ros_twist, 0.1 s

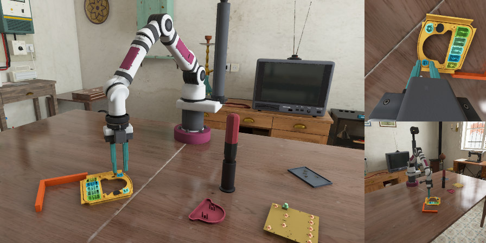R 443 -86 42, 0 -1 -100, 71 -70 1, 22. Camera 1018 343 416, -89 -34 -30, -37 93 2

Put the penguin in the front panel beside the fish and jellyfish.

twist: {linear: {x: 0.029, y: 0.147, z: 0.127}, angular: {x: 0.00, y: -0.01, z: 0.31}}
gripper: {position: 0.054}
